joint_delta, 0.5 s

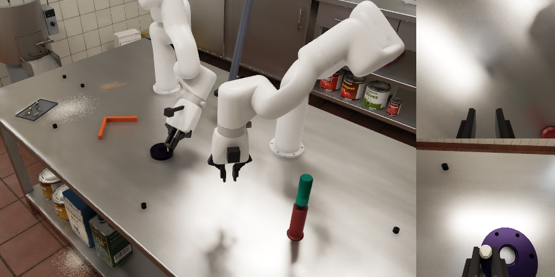R joints 46 18 15 134 -92 41 137, 373 52 58, 71 4 -70, 6 -100 0, 13. L joints 72 -41 -74 143 -46 60 -99, 426 359 129, 0 0 -100, -77 64 0, 24. Camera 1080 887 861, -59 -55 -59, -68 73 0

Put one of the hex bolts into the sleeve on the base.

R501517497494483502516487
